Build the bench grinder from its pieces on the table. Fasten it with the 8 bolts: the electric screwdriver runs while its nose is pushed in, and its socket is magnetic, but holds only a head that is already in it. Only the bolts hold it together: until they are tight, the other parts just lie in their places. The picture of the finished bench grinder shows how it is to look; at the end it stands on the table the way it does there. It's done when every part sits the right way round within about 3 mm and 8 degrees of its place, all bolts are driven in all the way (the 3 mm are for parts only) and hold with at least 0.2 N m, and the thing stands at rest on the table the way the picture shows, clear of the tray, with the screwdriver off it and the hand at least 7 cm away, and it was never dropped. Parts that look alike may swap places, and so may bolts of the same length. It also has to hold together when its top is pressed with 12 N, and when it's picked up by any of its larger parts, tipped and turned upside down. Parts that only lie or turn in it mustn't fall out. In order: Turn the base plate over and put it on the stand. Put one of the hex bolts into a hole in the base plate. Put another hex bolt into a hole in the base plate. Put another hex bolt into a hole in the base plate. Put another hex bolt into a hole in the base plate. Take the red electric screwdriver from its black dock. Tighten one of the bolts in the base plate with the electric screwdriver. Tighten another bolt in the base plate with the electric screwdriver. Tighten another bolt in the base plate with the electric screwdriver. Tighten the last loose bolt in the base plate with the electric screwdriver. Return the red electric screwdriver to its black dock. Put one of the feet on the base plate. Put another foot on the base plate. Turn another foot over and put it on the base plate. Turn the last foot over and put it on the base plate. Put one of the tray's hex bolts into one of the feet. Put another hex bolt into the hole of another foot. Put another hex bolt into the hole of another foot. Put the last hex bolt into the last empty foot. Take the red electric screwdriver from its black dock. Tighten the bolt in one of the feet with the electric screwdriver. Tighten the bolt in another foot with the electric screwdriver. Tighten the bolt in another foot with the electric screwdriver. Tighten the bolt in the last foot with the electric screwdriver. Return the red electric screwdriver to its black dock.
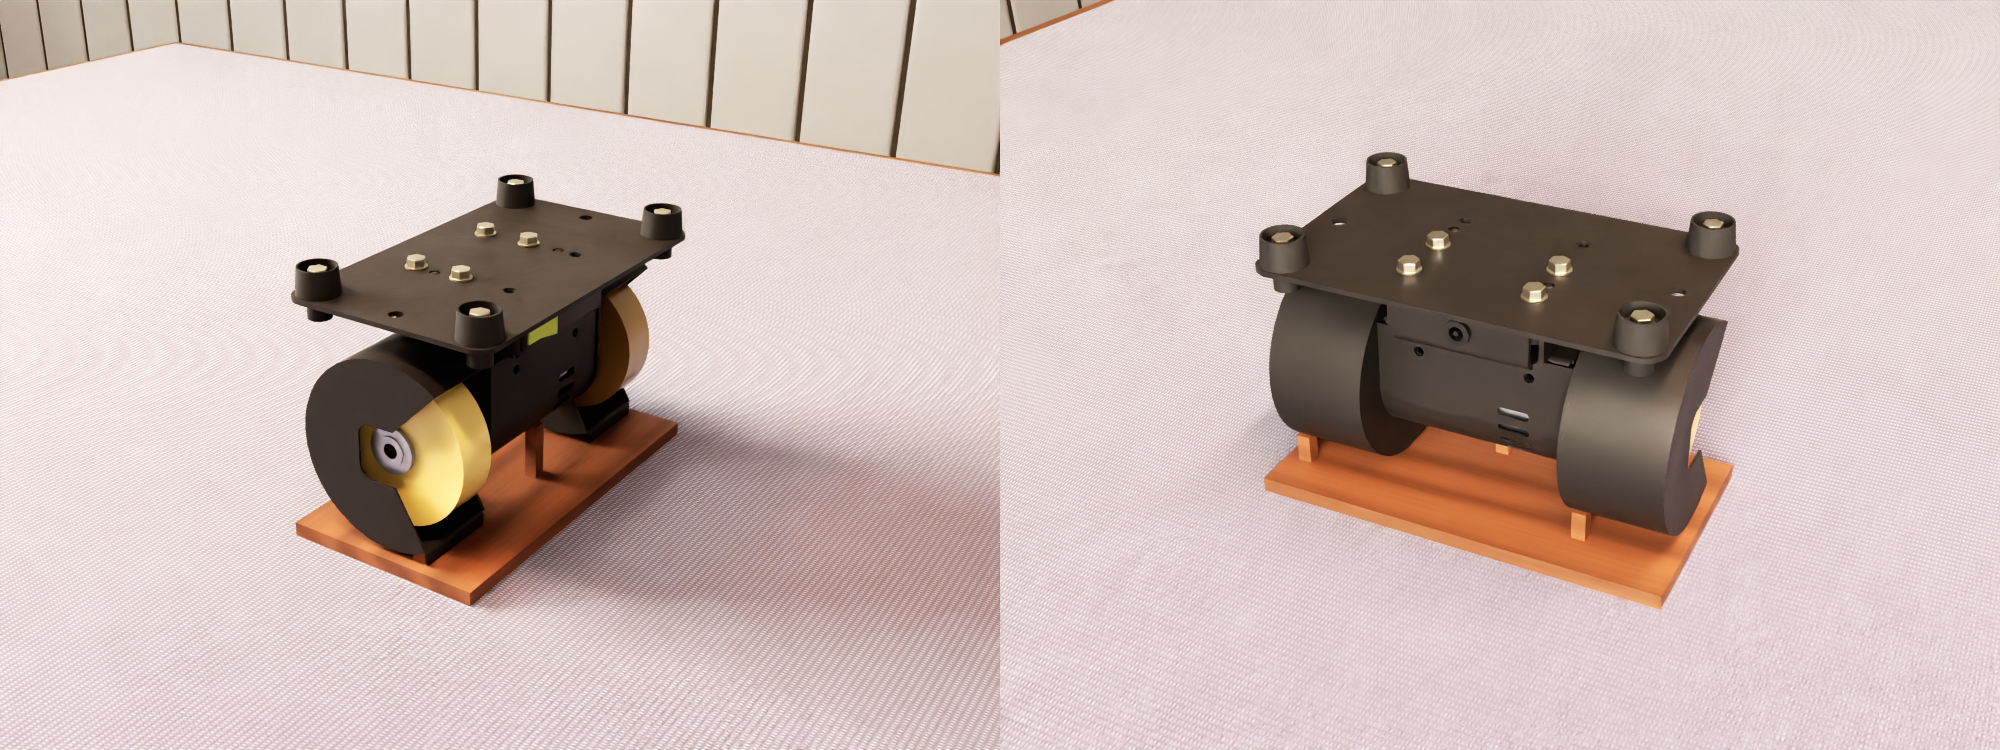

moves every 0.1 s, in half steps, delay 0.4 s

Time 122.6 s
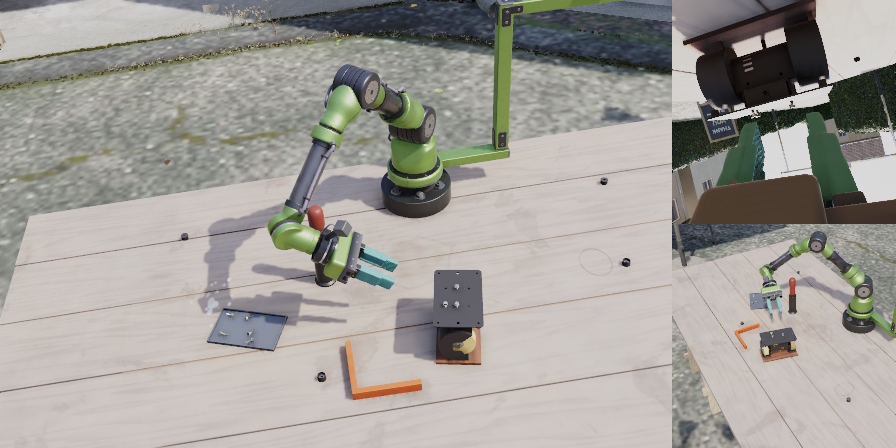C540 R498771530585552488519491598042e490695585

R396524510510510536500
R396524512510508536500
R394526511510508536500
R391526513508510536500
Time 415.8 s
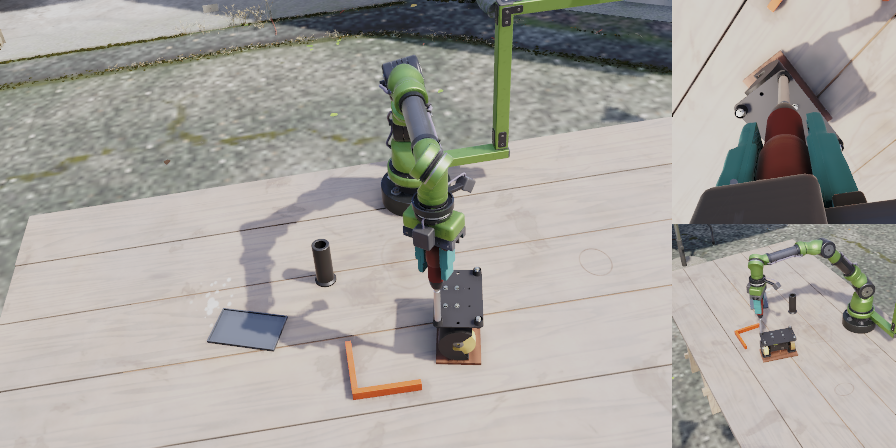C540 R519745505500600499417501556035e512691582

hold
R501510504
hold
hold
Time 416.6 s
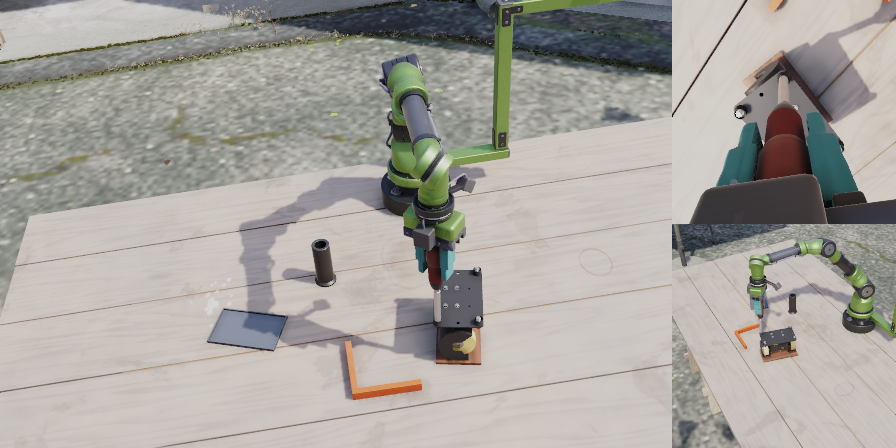C540 R519746505500600499417501555035e512691583

hold
R501510502
hold
hold
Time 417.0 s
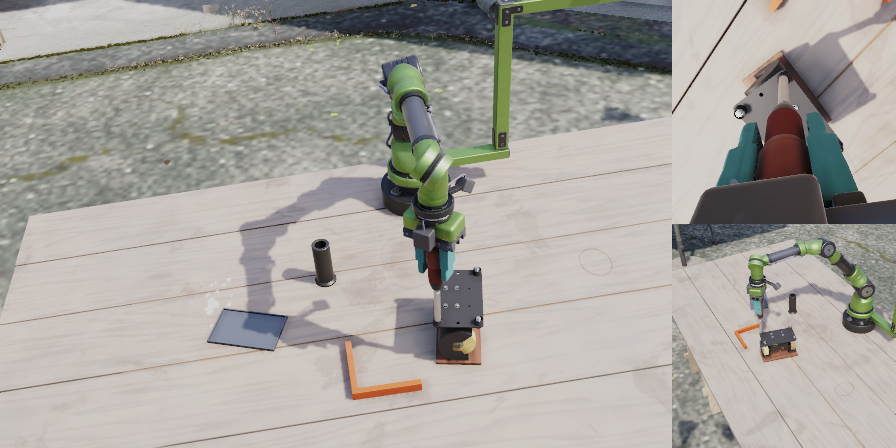C540 R519746505500600499416500555035e512691583

R499510502
hold
hold
hold
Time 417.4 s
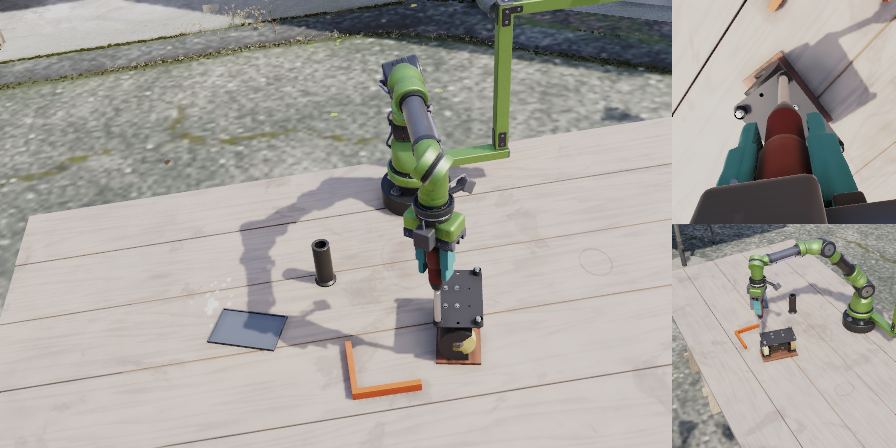C540 R519746505500600499417500555035e512691583

hold
hold
hold
hold
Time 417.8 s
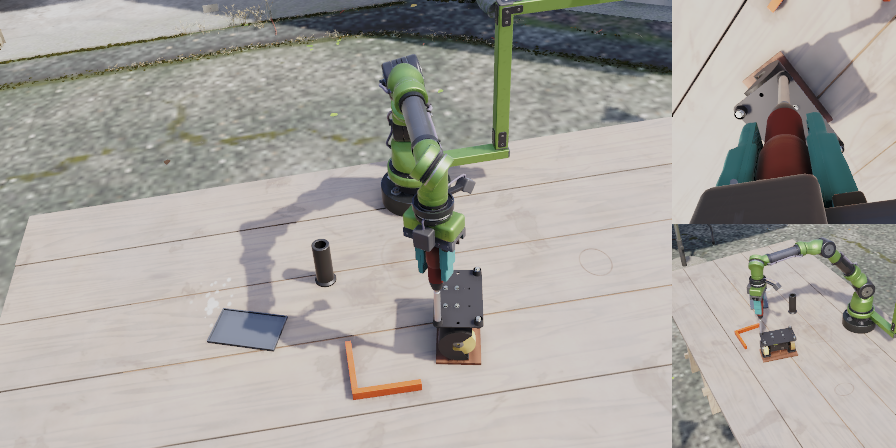C540 R519746505500600499417501555035e512691583

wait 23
R500508500
R500502500
R500494500
R500482500
R502472499
R506472500
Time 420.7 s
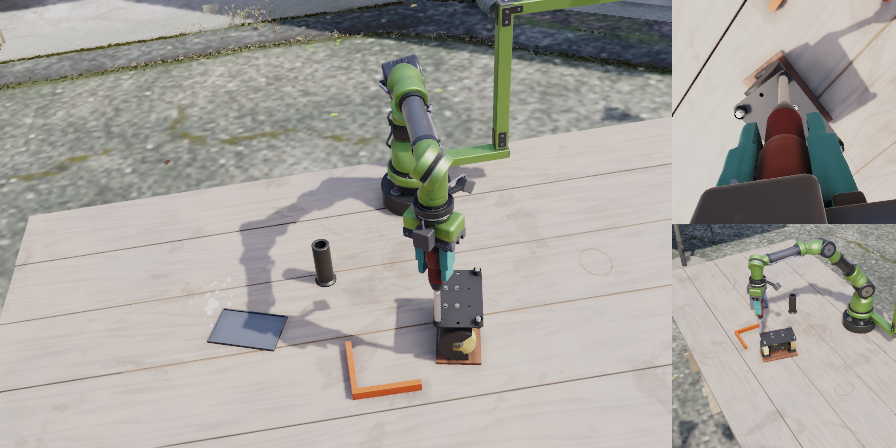C540 R519746505500600499417501556035e512691583

R515482500
R531490501
R548496500
R558498501
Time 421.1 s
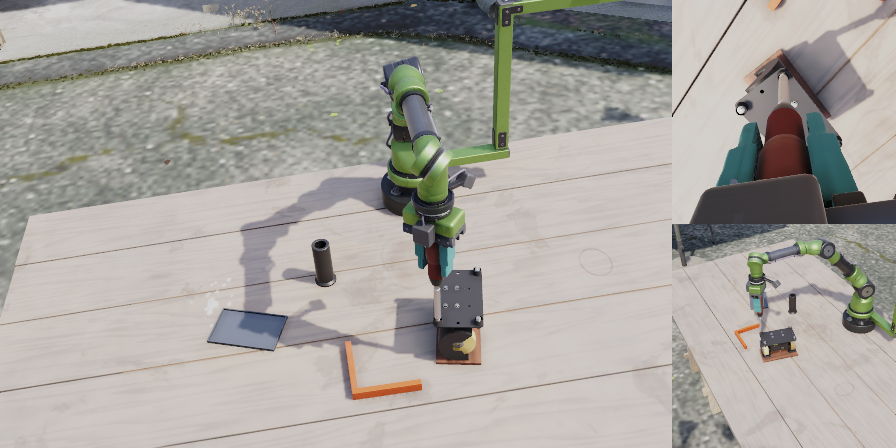C540 R519742504500600500417500556035e513692582

R554496502
R539496502
R521498500
R509500499
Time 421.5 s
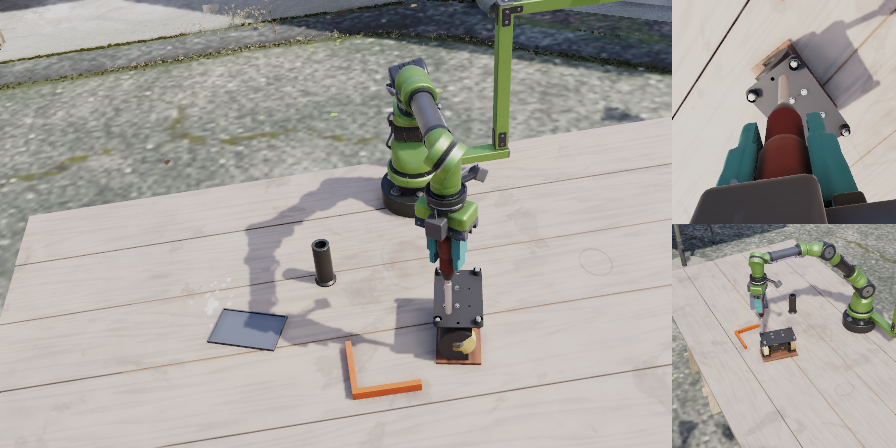C540 R526740504500600500417500555035e516693581

hold
hold
hold
hold
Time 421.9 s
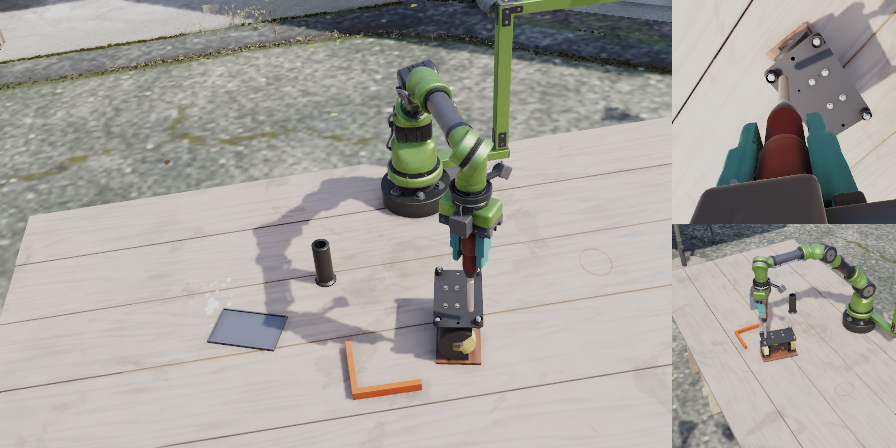C540 R534740505500600500417500556035e520693580

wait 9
R508502494
R519506487
R518508489
R507510496
R501510498
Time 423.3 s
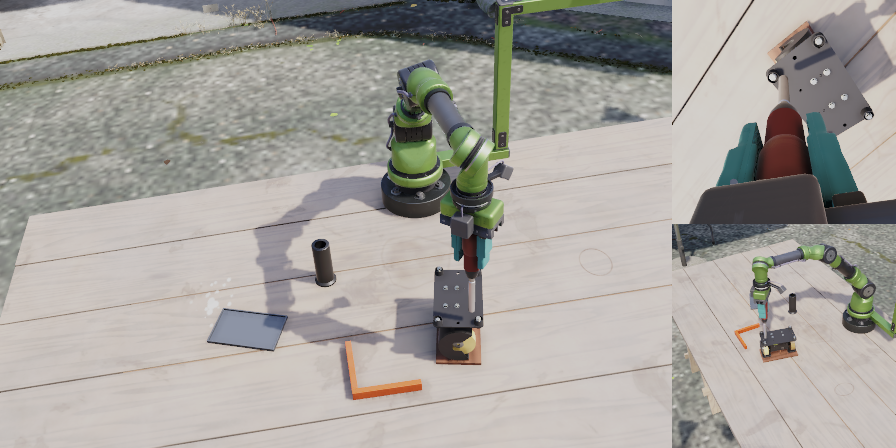C540 R535740504500600500417500556035e520693580

R500510500
R499510502
R499512502
R501510502
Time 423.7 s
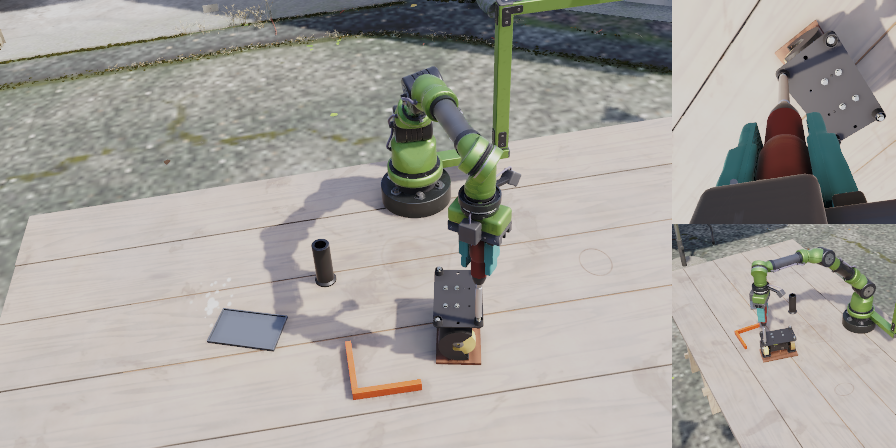C540 R538742502500600500417500555035e522696577

R503506503
R503508505
R505510506
R503510505
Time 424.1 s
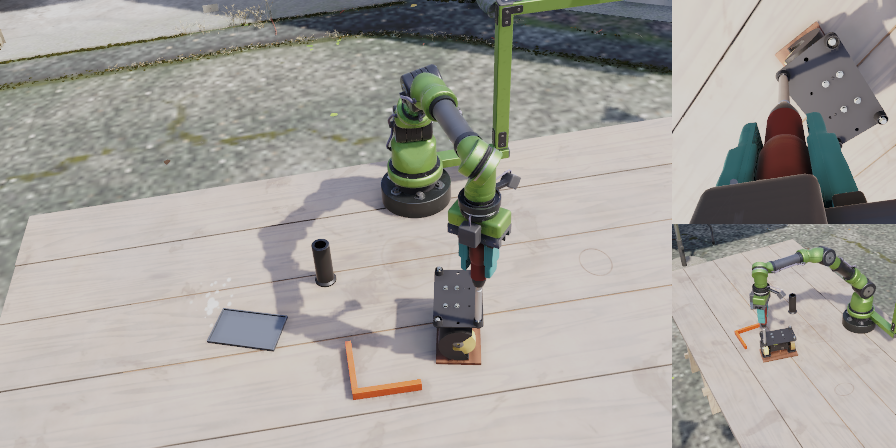C540 R538744502500600500417500555035e521695578

hold
hold
R503510505
R501510502
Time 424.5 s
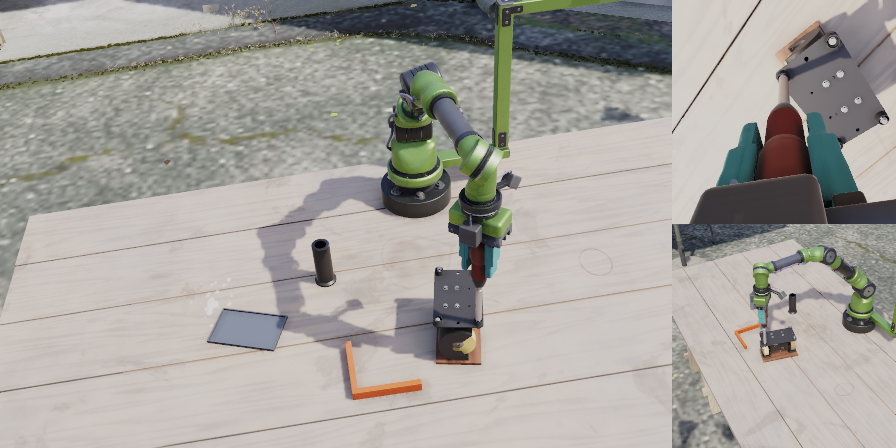C540 R538744503499600499417500556035e521694579

R499510502
hold
R500510500
R500512500502500499500
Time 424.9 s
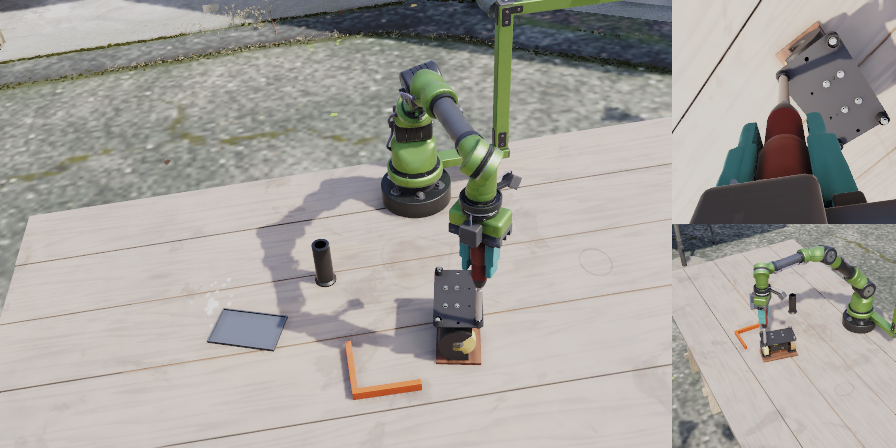C540 R538744503499600498417500556035e521694579

hold
R499508502
R499510502
hold
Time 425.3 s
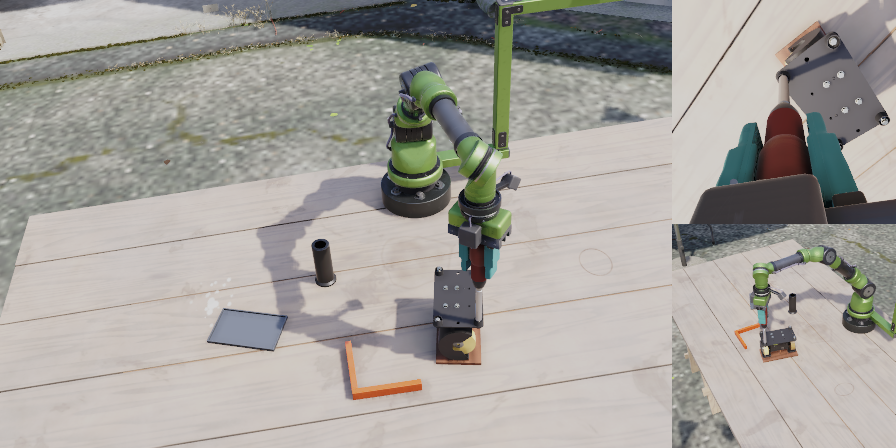C540 R538745503500600499417500555035e521694579

hold
R498510499
hold
hold
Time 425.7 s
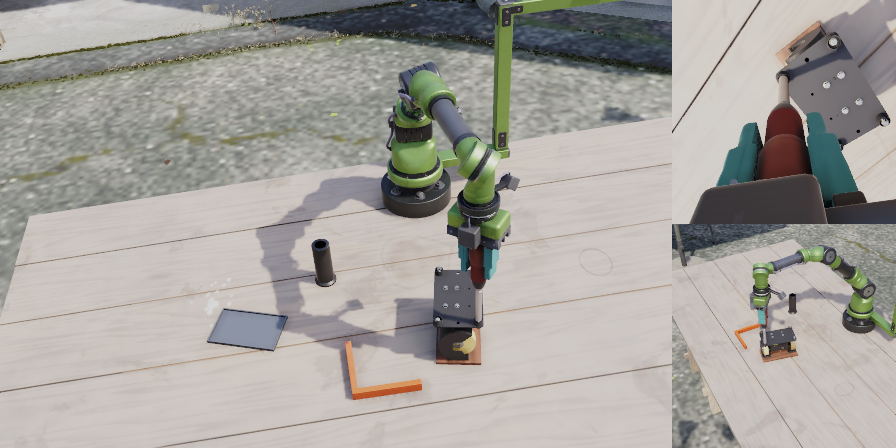C540 R538745503500600499417501555035e521694579

R500510500
hold
R502510501
R502510501
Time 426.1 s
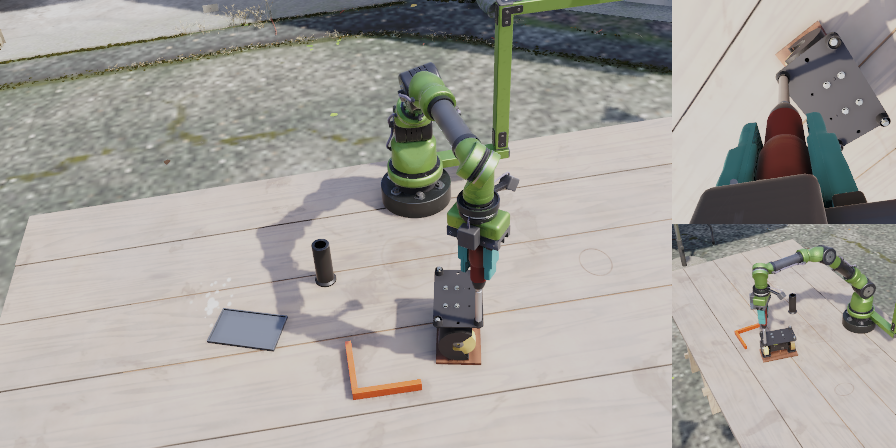C540 R537745503501600499417501555035e521695579

R502510501
R501510502
hold
R501510502
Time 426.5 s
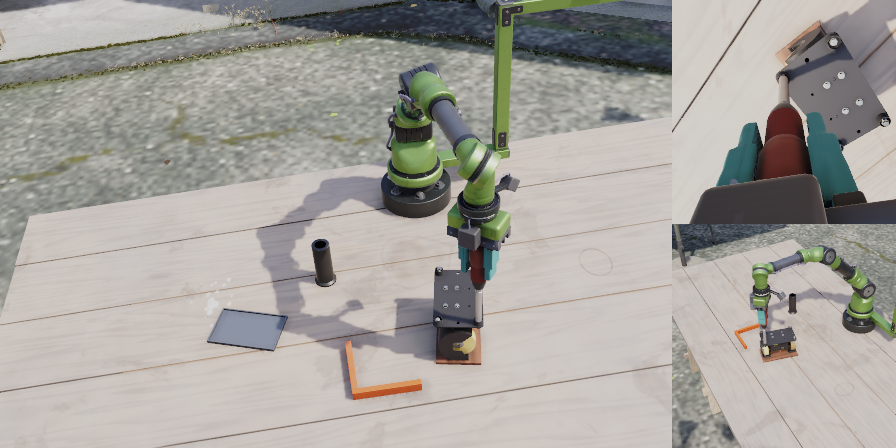C540 R538745503500600499417501555035e521695579

R499510502
R499510502
R500510500
hold
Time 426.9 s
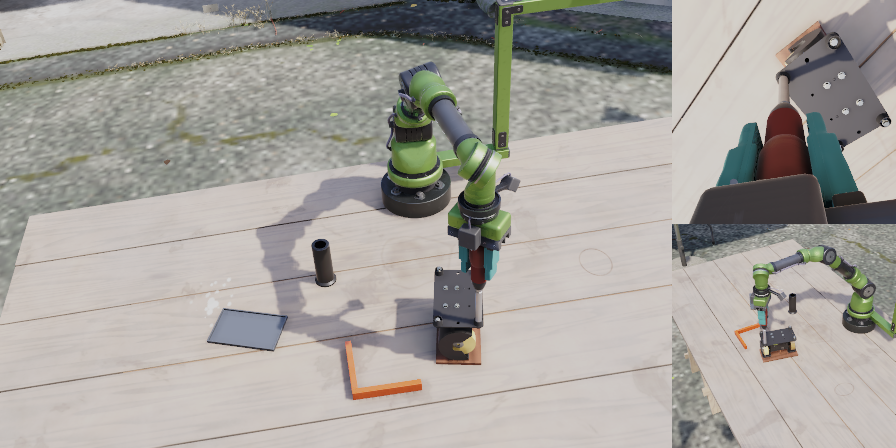C540 R538746503500600499417501555035e521694579

R500510500
hold
R499510502
hold
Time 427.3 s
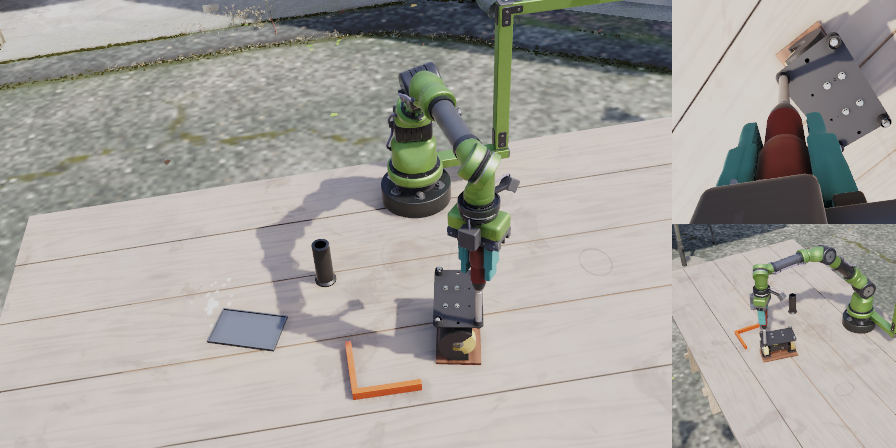C540 R538746503500600499417501555035e521694579

hold
R500512500
hold
hold
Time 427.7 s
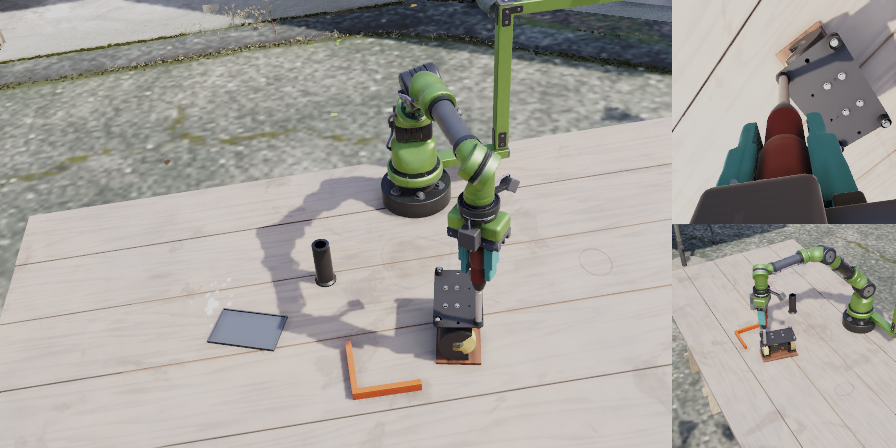C540 R538746503500600499417501555035e521694579

hold
hold
hold
Re548498508
hold
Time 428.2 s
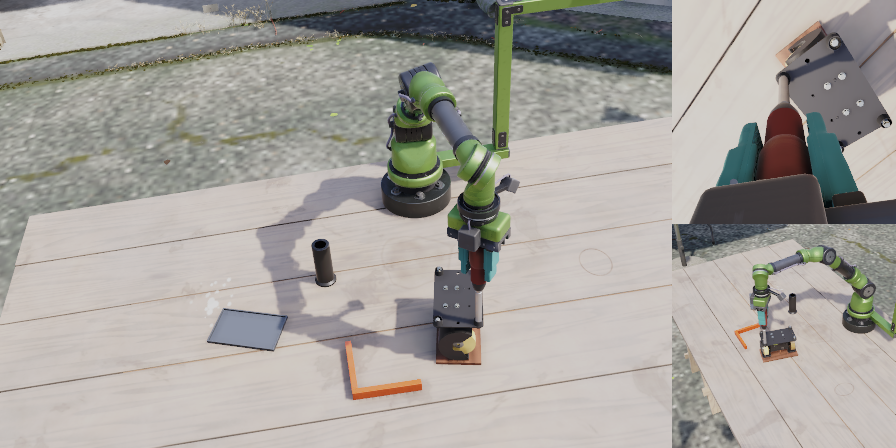C540 R538746503500600499417501555035e521695579

R501510502
hold
R500508500
R500502500
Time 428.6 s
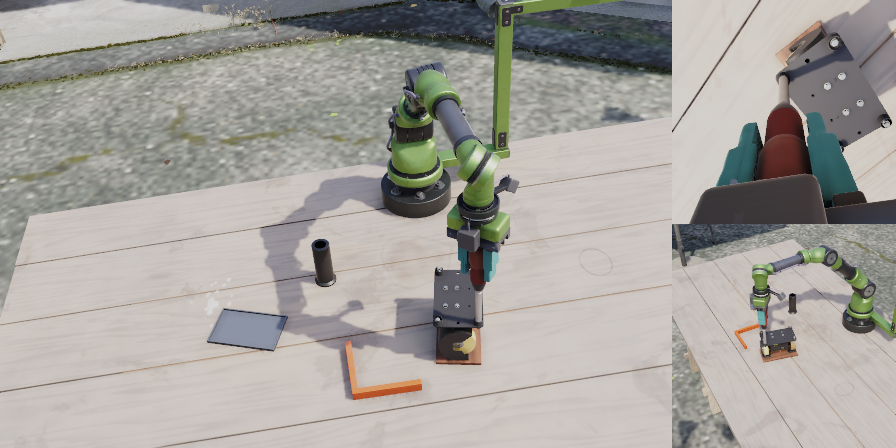C540 R537746503501600499417501555035e523694579

R499494502
R498484501
R498472501
R499468504
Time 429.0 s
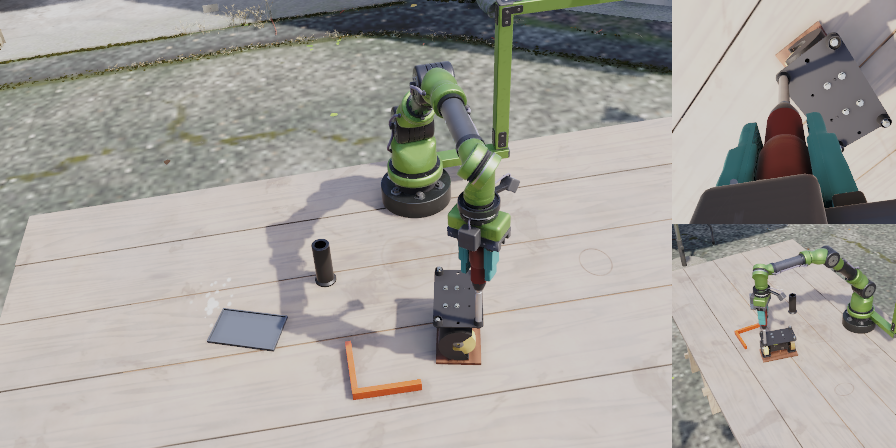C540 R538746503500600499417501555035e527694580

R503478509
R509490526
R511496545
R513498559
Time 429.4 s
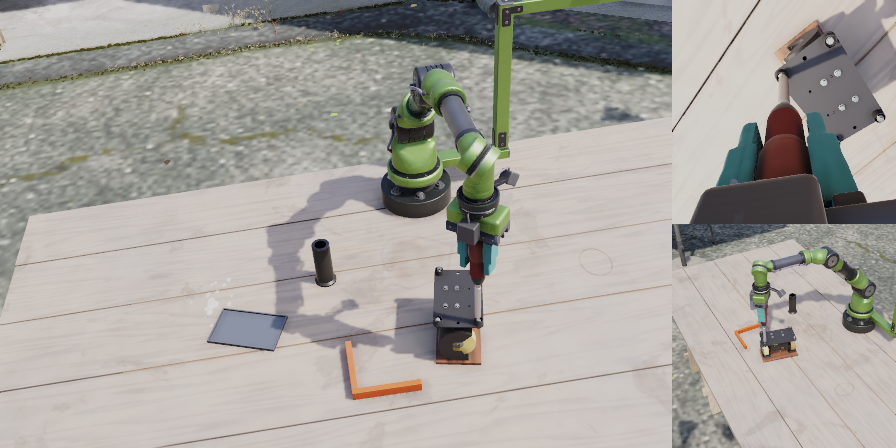C540 R537742503500600500417501555035e527695579

R514498565
R513496567
R512494569
R513496567
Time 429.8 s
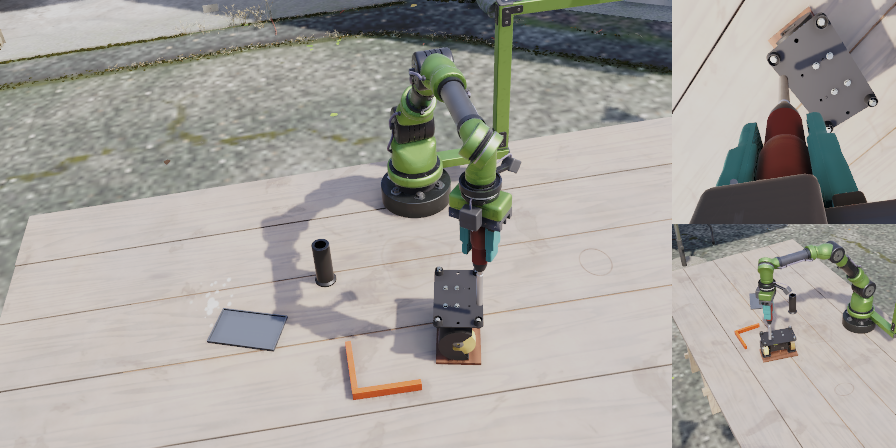C540 R539740510500600499417501555035e527690585

R512498562
R511498547
R508498530
R504498514
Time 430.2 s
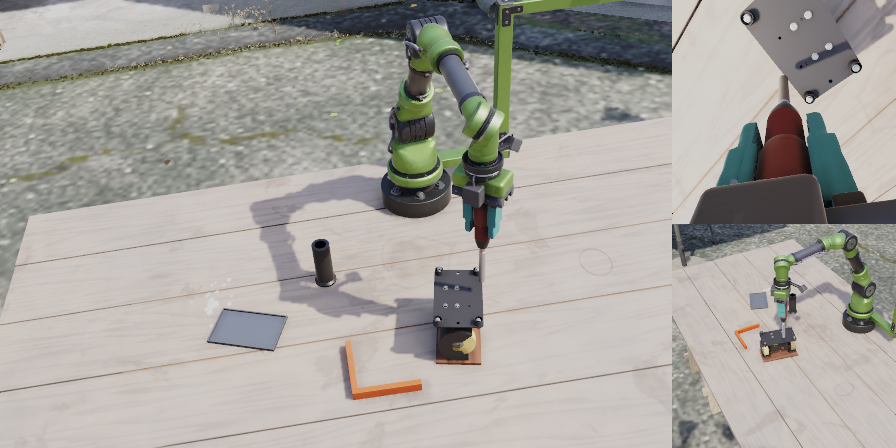C540 R542739525500600499417501556035e526680599

hold
hold
hold
hold
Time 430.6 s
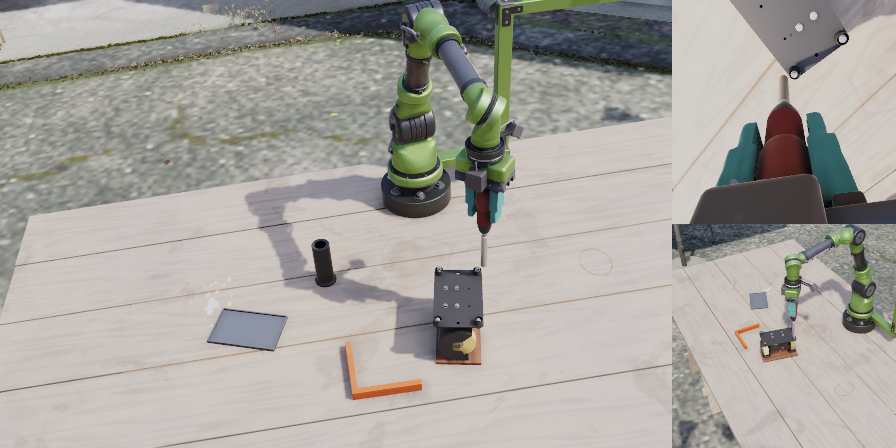C540 R544739534500600500417501555035e525676609

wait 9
R492502506
R481506513
R482508511
R492510506
R498510501
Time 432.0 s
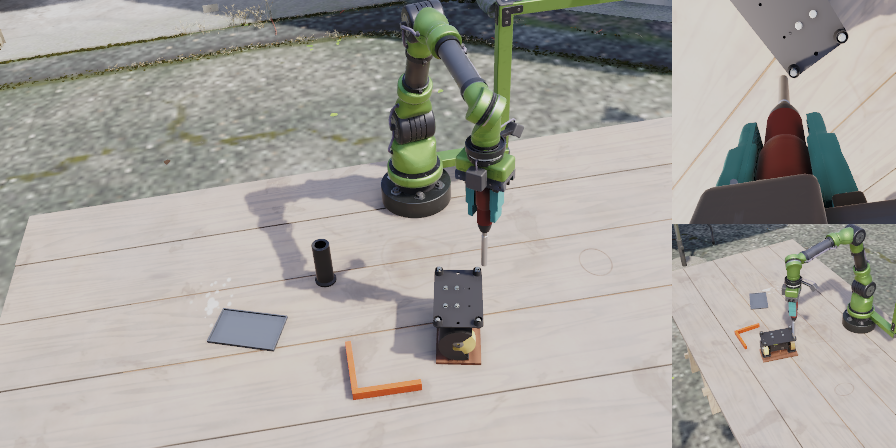C540 R544739534500600500417500555035e525676609

R498510499
R500510500
R500510500
R498512501
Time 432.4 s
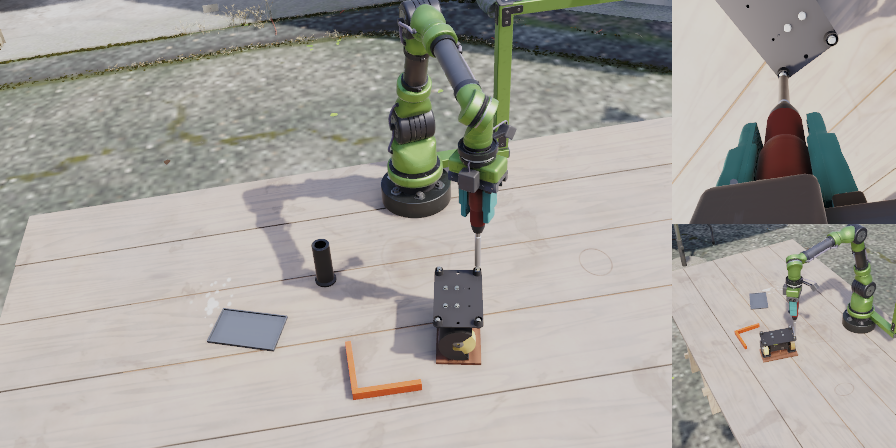C540 R542742536500600500417501555035e524675611

hold
R496508501
R496508501
R494510500
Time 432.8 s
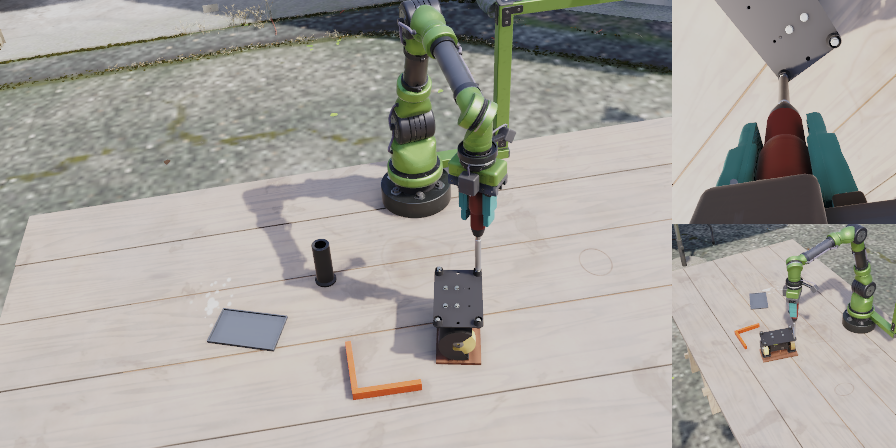C540 R542743536501600499417501555035e523675611

hold
hold
hold
R495510503
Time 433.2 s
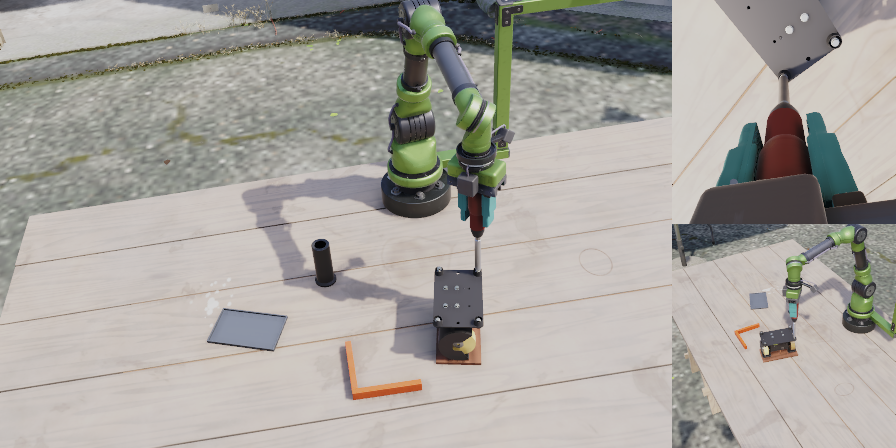C540 R541744536502600499417502555035e523675611

hold
R497510503
R499510504
hold
R498510506
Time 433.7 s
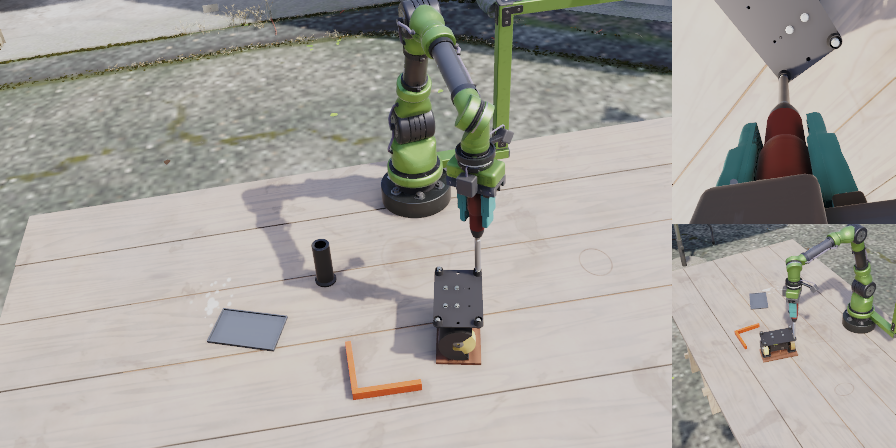C540 R541744536502600499417503555035e523675612

hold
hold
hold
R497512503
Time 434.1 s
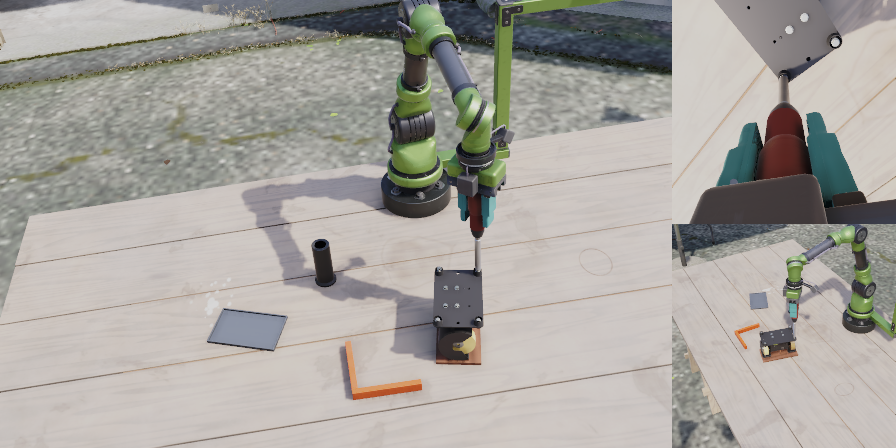C540 R541744536502600498417502555035e523675612

hold
hold
R497510503
R498510501
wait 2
R499512504
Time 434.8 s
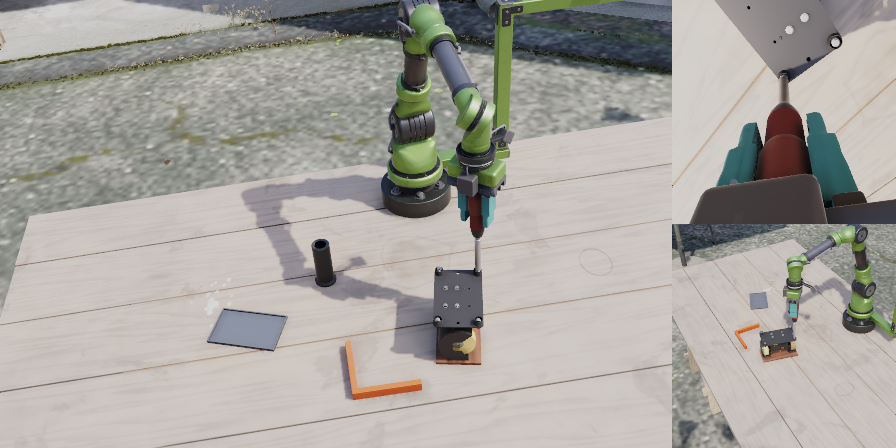C540 R541744536502600498417503555035e523675612

hold
R499510504
R498510506
hold
R496512505
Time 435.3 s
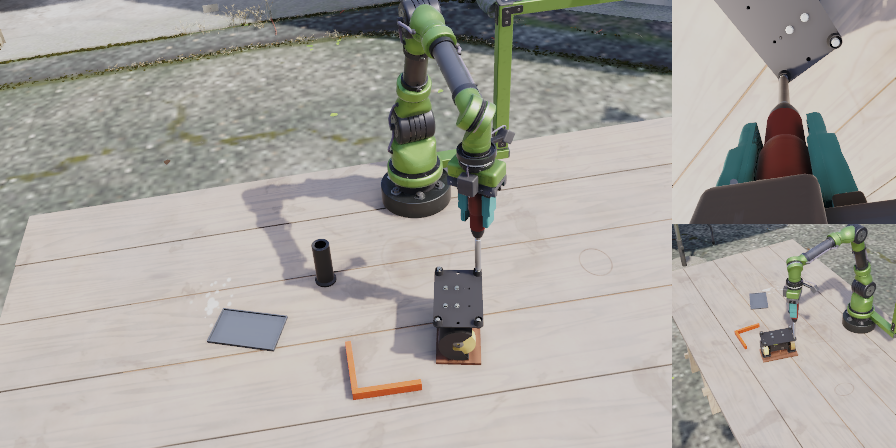C540 R541744536501600498417502556035e523675612

hold
R494510505
hold
R497512503
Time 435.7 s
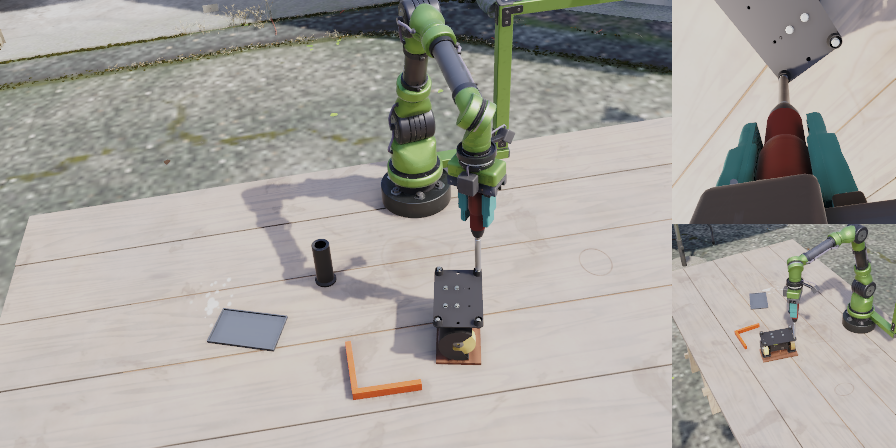C540 R541744536501600498417502555035e523675612

hold
hold
R497510503
hold
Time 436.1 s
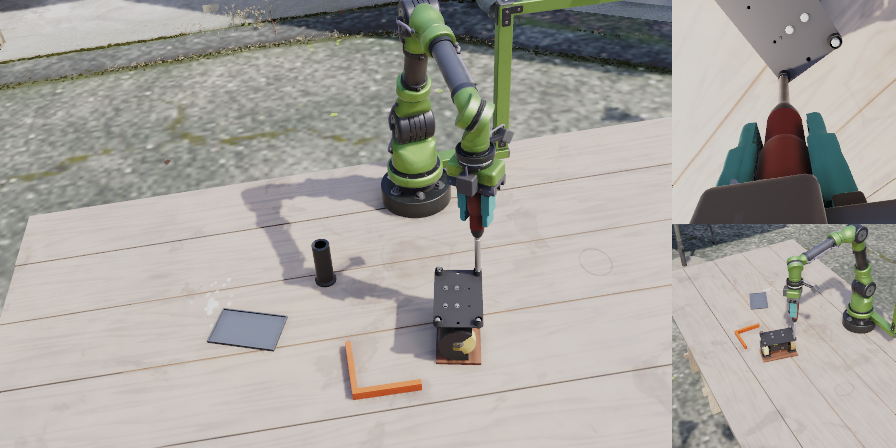C540 R541744536502600498417503555035e523675612

hold
R497512503
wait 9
R499506504
R499502502
R498500501
R498498501
hold
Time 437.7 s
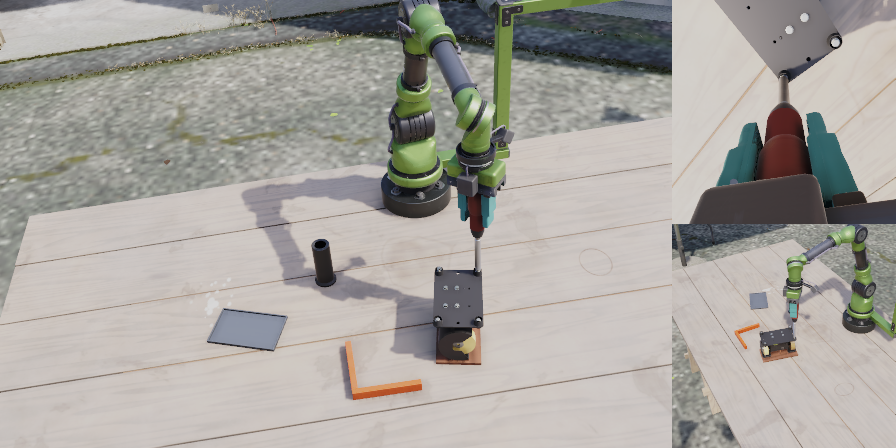C540 R541744536502600498417503555035e523675612

hold
hold
hold
hold
